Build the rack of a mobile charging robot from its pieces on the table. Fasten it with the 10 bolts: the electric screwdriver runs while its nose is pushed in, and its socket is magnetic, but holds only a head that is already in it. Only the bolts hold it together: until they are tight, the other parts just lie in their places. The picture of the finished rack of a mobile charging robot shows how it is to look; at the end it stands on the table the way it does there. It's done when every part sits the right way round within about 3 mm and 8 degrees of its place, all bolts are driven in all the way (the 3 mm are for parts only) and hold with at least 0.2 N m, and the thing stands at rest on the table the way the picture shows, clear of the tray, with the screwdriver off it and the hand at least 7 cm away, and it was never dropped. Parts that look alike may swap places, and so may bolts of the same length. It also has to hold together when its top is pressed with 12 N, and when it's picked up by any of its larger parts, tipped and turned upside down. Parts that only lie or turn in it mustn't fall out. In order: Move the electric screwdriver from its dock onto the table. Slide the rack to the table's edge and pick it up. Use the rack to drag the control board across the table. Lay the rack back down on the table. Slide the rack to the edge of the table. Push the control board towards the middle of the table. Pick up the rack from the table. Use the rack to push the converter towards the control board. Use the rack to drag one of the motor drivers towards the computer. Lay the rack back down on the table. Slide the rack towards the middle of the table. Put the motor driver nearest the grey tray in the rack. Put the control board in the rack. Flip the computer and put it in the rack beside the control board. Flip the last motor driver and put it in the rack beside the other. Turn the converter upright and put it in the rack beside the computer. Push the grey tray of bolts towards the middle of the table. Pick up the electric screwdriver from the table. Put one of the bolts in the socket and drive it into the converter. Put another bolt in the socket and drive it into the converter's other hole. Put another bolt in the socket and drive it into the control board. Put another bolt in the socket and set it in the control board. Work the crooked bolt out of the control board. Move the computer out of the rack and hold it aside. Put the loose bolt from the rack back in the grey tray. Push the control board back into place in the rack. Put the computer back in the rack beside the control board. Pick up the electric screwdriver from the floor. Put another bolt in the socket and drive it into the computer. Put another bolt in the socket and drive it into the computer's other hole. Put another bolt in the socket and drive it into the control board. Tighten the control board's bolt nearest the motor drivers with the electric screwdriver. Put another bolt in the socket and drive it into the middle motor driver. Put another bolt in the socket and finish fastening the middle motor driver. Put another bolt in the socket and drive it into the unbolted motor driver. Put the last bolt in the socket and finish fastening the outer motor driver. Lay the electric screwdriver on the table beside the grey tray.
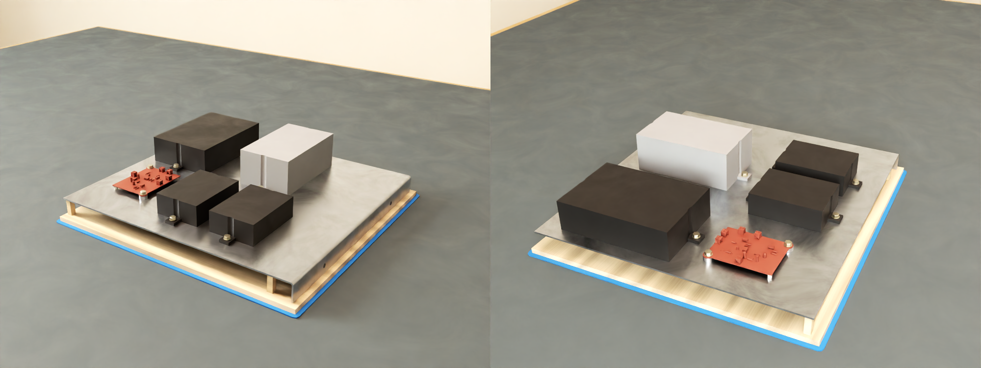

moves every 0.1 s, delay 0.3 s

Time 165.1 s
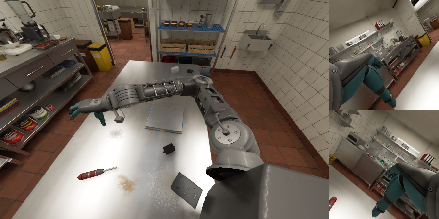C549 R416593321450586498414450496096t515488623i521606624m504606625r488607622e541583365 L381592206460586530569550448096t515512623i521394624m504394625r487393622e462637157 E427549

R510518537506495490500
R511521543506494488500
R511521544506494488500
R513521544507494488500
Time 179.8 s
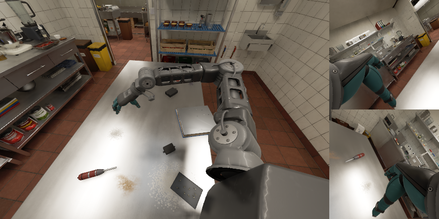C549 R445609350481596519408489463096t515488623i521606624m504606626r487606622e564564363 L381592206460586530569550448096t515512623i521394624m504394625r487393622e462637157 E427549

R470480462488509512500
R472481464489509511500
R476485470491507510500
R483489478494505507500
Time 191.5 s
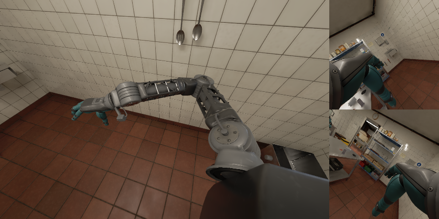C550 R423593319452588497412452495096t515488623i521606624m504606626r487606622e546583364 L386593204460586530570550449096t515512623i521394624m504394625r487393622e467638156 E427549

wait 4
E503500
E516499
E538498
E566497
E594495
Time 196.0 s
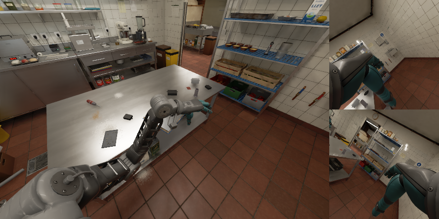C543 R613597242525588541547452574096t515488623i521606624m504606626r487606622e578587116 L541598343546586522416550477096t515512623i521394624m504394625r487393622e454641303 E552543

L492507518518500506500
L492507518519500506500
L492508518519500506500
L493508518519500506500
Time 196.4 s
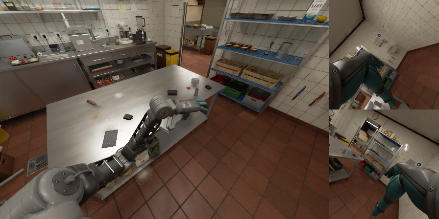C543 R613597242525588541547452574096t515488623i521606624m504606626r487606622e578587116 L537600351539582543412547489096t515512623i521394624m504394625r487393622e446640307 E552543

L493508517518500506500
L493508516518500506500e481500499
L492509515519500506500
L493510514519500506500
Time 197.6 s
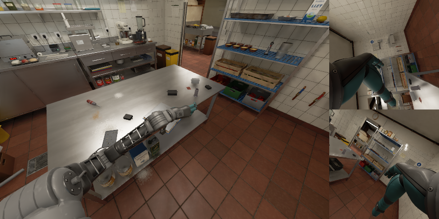C543 R613597242525588541547452574096t515488623i521606624m504606626r487607622e578587116 L528609371523533592404520518096t515512623i521394624m504394625r487393622e420639307 E552543

L493512508517500506500
L493513508515498509500t500498500i500501500m500501500r500502500
L493513508509496513500t500491502i500505501m500503500
L494513507504493516500t500498501i500502501r500503500e502496507
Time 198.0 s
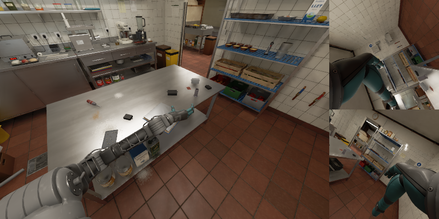C542 R611597243525588541546452575096t515488623i521606624m504606626r487606622e577587117 L522613376521509597402506520096t515512623i521394624m504394625r487393622e411639304 E552543

L494512506502492517500
L494513504501492518500t500501500i500501500m500502500r500502500
L494514503501492518500
L494514502501492518500t500497501i500502501m500501500r500502500
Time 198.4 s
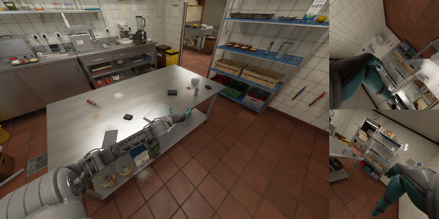C542 R611597244525588541546452575096t515488623i521606624m504606626r487606622e577587117 L519618379513501599402485513096t515508624i521397625m504396625r488396622e409638304 E552543

L495514500501492518500t500490502i500504501m500502500r500502500
L495515499501492518500t500482502i500509502m500505500r500503500
L495516498501492517500t501470502i499516503m500509501
L494517497502492517500t501472499i499515501m500509500r500503500
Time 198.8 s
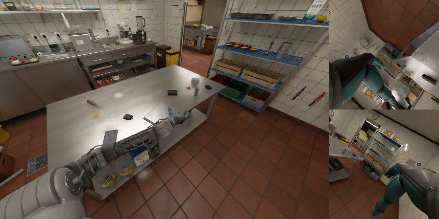C542 R611597243525588541546452575096t515488623i521606624m504606626r487606622e577587117 L516624380502500600408460502093t515507625i521399626m504398625r488398622e412636308 E552543

L495517495502491518500t501475496i500515500m500509500
L495517494501491518500t499519498i501495498m500503500r500514500
L496517493501492517500t499529499i501487498m500497500r500504500
L496518493501492517500t499523500i500492498m500500499r500505500
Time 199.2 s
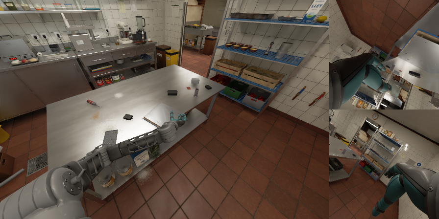C542 R611597243525588541546452575096t515488623i521606624m504606626r487607622e577587117 L513630379491497600422438491048t516475626i520417628m504408626r488401622e416636310 E552543

L495518492502492518500t500511499i500494499m500497500r500495500
L495518492502492518500t500503499i500499499m500499500r500498500
L495518492501492518500
L495518492501492517500t500499500m500501500r500502500
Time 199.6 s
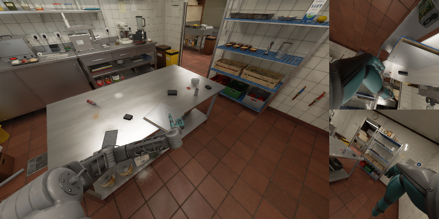C542 R611597243525588541546452575096t515488623i521606624m504606626r487606622e577587117 L511637376481491598441421481073t515497625i521409626m504409625r488409622e423638310 E552543

L495518492501492517500t500488501i500506501m500505500
L494519492501492518500t501479500i500511501m500508500r500503500
L495518493501492518500t501469497i500517500m500511499
L495518494502492517500t500506499i500498499m500501500r500503500
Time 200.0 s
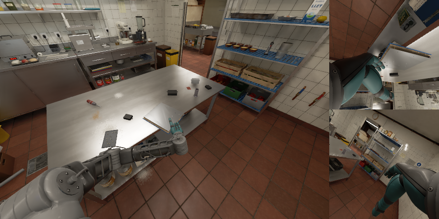C543 R613597242525588541547452574096t515488623i521606624m504606626r487606622e578587116 L512644373474483595465410474076t515498624i521408625m504408625r488407622e432639310 E552543

L496518494502492517500m500497500
L496520494502492517500t499518501i500492500r500502500
L497524495501493514500i500498500m500499500
L497528497500496509500
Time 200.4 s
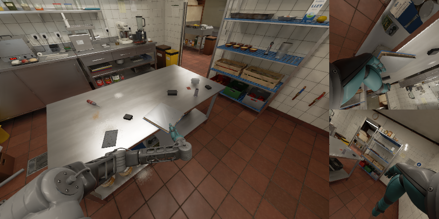C543 R613597242525588541547452574096t515488623i521606624m504606626r487607622e578587116 L509652370469473591492405469050t516482624i521417626m504415625r488410622e438640308 E552543

L497534500500498504500
L497538502
L498540503
L499537503
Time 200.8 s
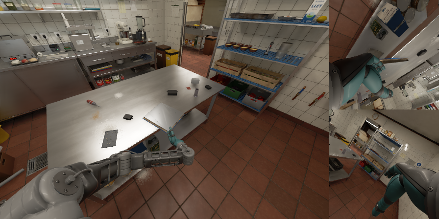C543 R613597242525588541547452574096t515488623i521606624m504606626r487607622e578587116 L508662368467466588511406468066t515494625i521413625m504413625r488412622e444642306 E552543

L499531503
L499522502
hold
hold
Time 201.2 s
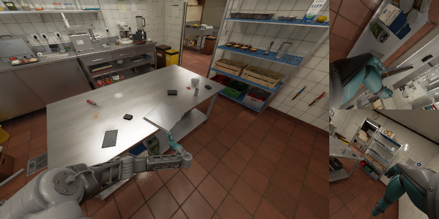C543 R613597242525588541547452574096t515488623i521606624m504606626r487606622e578587116 L507677369467465588512406468066t515494625i521413625m504413625r488412622e448643302 E552543

L500500500
hold
L500500500
hold
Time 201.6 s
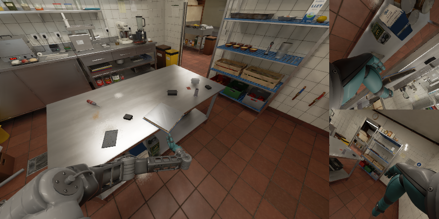C543 R613597242525588541547452574096t515488623i521606624m504606626r487606622e578587116 L507681370467466588512406468066t515494625i521413625m504413625r488412622e449644301 E552543

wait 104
L500500501
L499500507
L498500515
L496500522
L496500525
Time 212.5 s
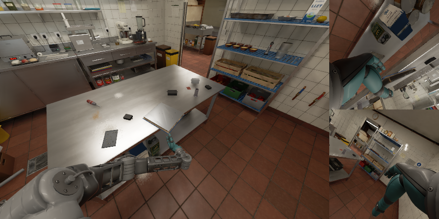C543 R613597242525588541547452574096t515488623i521606624m504606626r487606622e578587116 L507681370467466588512406468066t515494625i521413625m504413625r488412622e449644301 E552543

L495500525
L495500524
L496500521
L498500517
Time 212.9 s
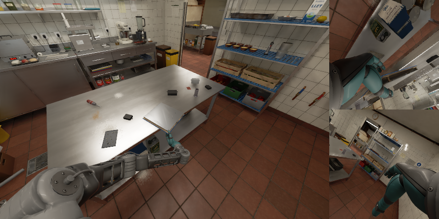C542 R611597243525588541546452575096t515488623i521606624m504606626r487606622e577587117 L503681379466466588512406468066t515494625i521413625m504413625r488412622e448642303 E552543

L498500514
L498501514
L497500514
L498500513
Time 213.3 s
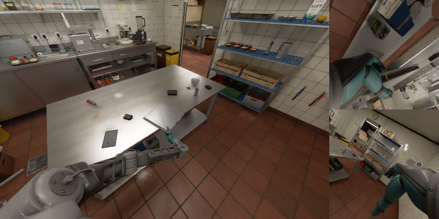C542 R611597243525588541546452575096t515488623i521606624m504606626r487606622e577587117 L501681387466466587512406468066t515494625i521413625m504413625r488412622e449640305 E552543

L498500509
hold
L500500500
Lt500502500i500504500m500504500r500503500
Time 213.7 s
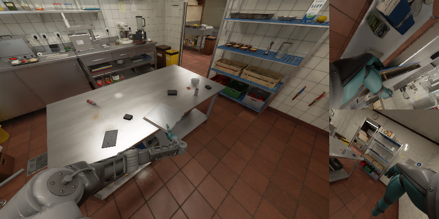C542 R611597243525588541546452575096t515488623i521606624m504606626r487606622e577587117 L500681393466466588512406468066t515494625i521413625m504413625r488412622e451638307 E552543

Li500505500m500505500r500505500
Li500505500m500505500r500505500
Lt500502500i500505500m500505500r500505500
Li500505500m500505500r500505500
Li500505500m500505500r500505500
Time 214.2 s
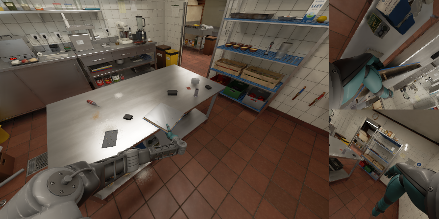C543 R613597242525588541547452574096t515488623i521606624m504606626r487606622e578587116 L504681393467466588512406468064t515495625i521416625m504416625r488414622e454638308 E552543

Lt500502500i500505500m500505500r500505500
Li500505500m500505500r500505500
Li500505500m500505500r500505500
Lt500502500i500505500m500505500r500505500
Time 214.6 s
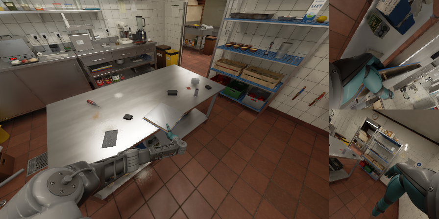C543 R613597242525588541547452574096t515488623i521606624m504606626r487606622e578587116 L504681393467466588512406468060t515497625i521422625m504422625r488421622e454638308 E552543

Li500505500m500505500r500505500
Lt500502500i500505500m500505500r500505500
Lt501502500i500505500m500505500r500505500
Li500505500m500505500r500505500
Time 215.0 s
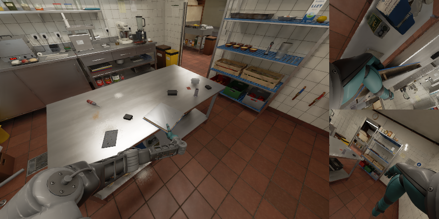C543 R613597242525588541547452574096t515488623i521606624m504606626r487606622e578587116 L504681393467466588512406468055t515498625i521428625m504428625r488427622e454638308 E552543

Lt500502500i500505500m500501500r500505500
Lt500487501i500507498m500503498r500505500
Lt501467499i499516494m500508496r500504500
Lt503452492i499524489m500513494r500507497
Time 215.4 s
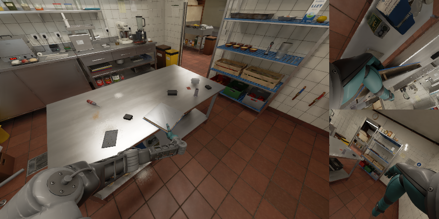C543 R613597242525588541547452574096t515488623i521606624m504606626r487606622e578587116 L504681393467466588512406468053t515501625i521433626m504433626r488433622e454638308 E552543

Lt503462493i499525489m501514495r501510496
Lt503465487i499535486m501525493
Lt502472489i498536486r501509497
Lm501524491
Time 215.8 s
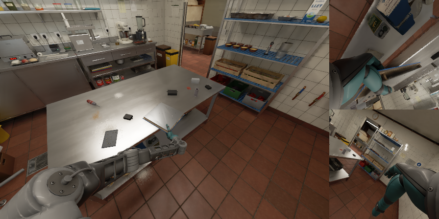C543 R613597242525588541547452574096t515488623i521606624m504606626r487606622e578587116 L504681393467467588511406469029t515479624i521436625m504435624r488436622e454638308 E552543

Li498534484m503523490
Lr500506498
L498496501m496522489
L499491501506499502500m497522489
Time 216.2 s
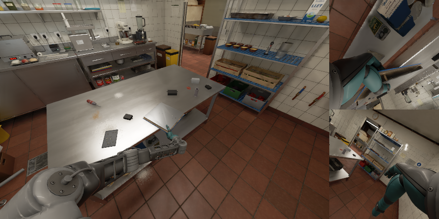C543 R613597242525588541547452574096t515488623i521606624m504606626r487606622e578587117 L504682393466470589511405472022t516476623i522440627m504439627r488440621e454638308 E552543

L499486501508499502500
L499482501509500503500
L499480503510500503500
L500480504511500502500
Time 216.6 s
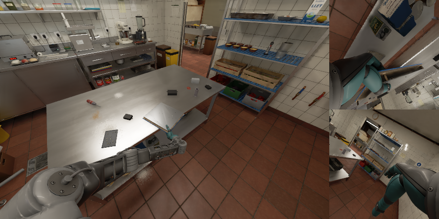C543 R613597242525588541547452574096t515488623i521606624m504606626r487607622e578587117 L504682393466470589510405472022t517477623i522440627m508439627r488441621e453638308 E552543

L500481504512500502500
L500483503510500502500
L499485502509499502500t504468489i497532483m499522488
L499489503508499501500
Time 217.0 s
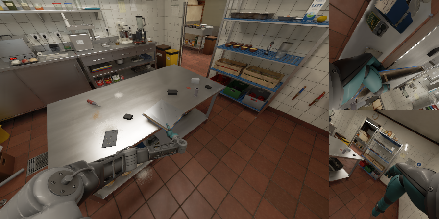C543 R613597242525588541547452574096t515488623i521606624m504606626r487606622e578587117 L504676393467463587512407466022t515477623i522441627m506440627r488440621e451638309 E552543

hold
L500496502r501505499
Lt504468490
hold
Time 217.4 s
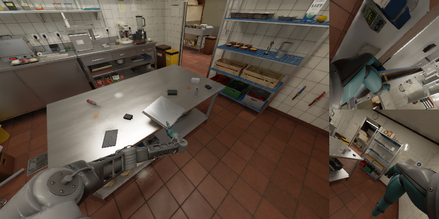C543 R613597242525588541547452574096t515488623i521606624m504606626r487607622e578587117 L503671393467458584514409460022t515477623i521441627m504440627r487441620e451637310 E552543

hold
L500496502506500501500
Lm502523488
Li498533483
L499497502505500500500
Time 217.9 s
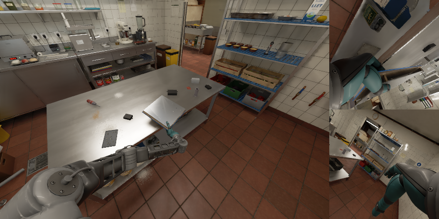C543 R613597242525588541547452574096t515488623i521606624m504606626r487606622e578587117 L504671393467457584514410460022t515477623i521441626m503440627r488441621e451637310 E552543

hold
hold
hold
hold
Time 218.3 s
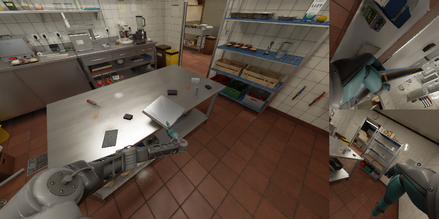C543 R613597242525588541547452574096t515488623i521606624m504606626r487606622e578587117 L504670393467457584514410459022t515478623i521441627m504440627r488441621e451637310 E552543

Li498533482
Lt503469490m501523487
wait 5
Lt504469490
hold
Lm500524487
hold
hold
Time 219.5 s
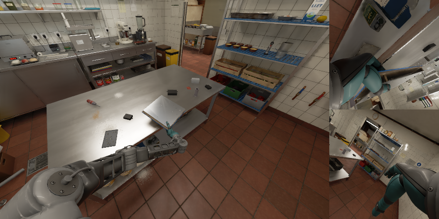C543 R613597242525588541547452574096t515488623i521606624m504606626r487606622e578587117 L504671393467457584513410459022t515478623i521442626m505440626r488441621e451637310 E552543

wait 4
Lm500524486r500505499
hold
hold
Li498534481
hold
hold
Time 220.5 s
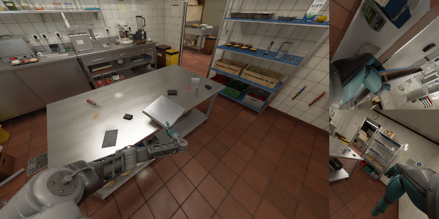C543 R613597242525588541547452574096t515488623i521606624m504606626r487606622e578587117 L504671393467457584513410459022t515478623i521442626m504440626r488441621e451637310 E552543

Lr501505499
Lt504469491
hold
hold
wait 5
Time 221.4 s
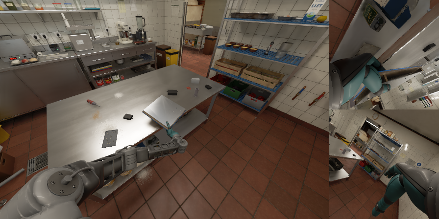C543 R613597242525588541547452574096t515488623i521606624m504606626r487606622e578587117 L504671393467457584514410459022t515478623i521442626m503441626r488441621e451637310 E552543

Lm502524486
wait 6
Lm502525485
hold
Lt503469491
hold
hold
hold
Li497534480
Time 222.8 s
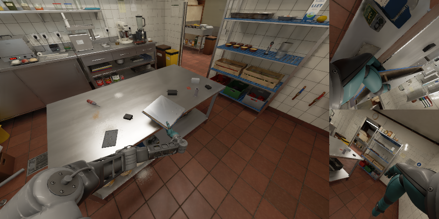C543 R613597242525588541547452574096t515488623i521606624m504606626r487606622e578587117 L504671393467457584513410459022t515478623i521442626m504441626r488441621e451637310 E552543

hold
hold
hold
hold
